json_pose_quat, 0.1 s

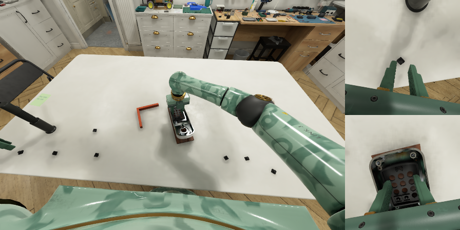R 545 6 789, -1 0 -100, 29 -96 0, 43. L 280 730 828, 0 0 -100, -42 -91 0, 24. Base. Camera 156 5 1314, 57 4 -82, 7 -100 0
{"right": {"position": [0.545, 0.006, 0.789], "rotation": [0.001, -0.989, -0.148, 0.004], "gripper": 0.043}, "left": {"position": [0.280, 0.730, 0.828], "rotation": [0.000, 0.976, -0.217, 0.001], "gripper": 0.024}, "base": [0.000, 0.000, 0.000]}

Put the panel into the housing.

{"right": {"position": [0.545, 0.006, 0.787], "gripper": 0.049}}
